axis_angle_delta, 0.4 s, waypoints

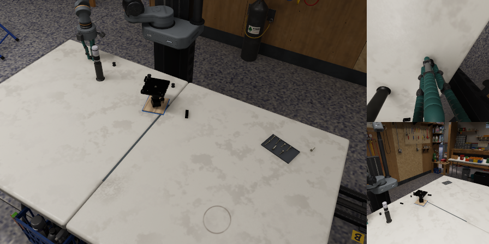R 345 -309 18, 0 0 -100, -50 -86 0, 23. Base. Camera 1535 865 1098, -64 -30 -71, -46 89 4

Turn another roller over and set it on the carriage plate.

position: 3.3 9.5 9.9; rotation: 0.90 0.06 0.43 19.4; gripper: 0.0
base: 0.0 0.0 0.0
